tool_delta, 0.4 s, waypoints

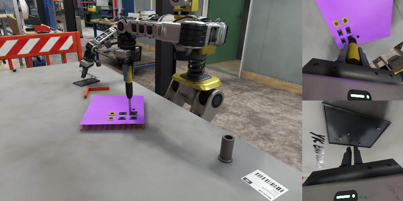R -449 447 1473, -38 92 9, -23 0 -97, 9. L -94 289 936, 0 100 0, 45 0 89, 30. Base. Camera 485, 0 39 92, 100 0 0

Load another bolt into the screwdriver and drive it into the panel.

R505500510500500501510 L499499490500500500490 B500500500
